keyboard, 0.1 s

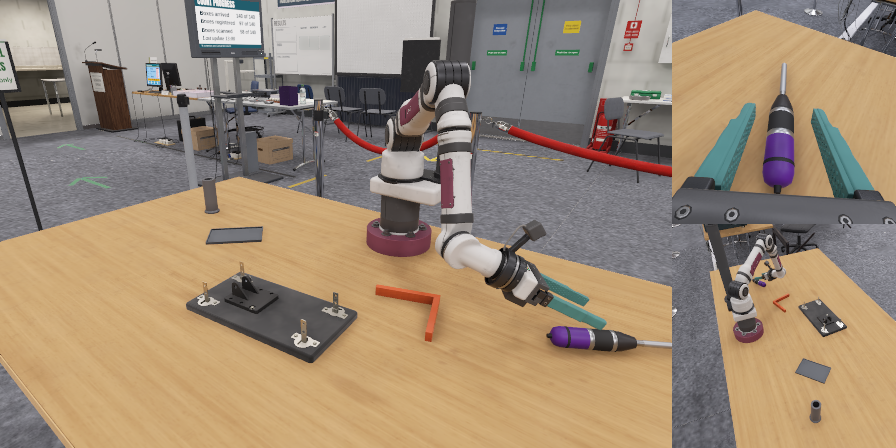R 419 397 593, 90 41 -14, -15 0 -99, 58. Camera 1232, 0 38 93, 100 0 0

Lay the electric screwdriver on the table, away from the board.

> r9 s1
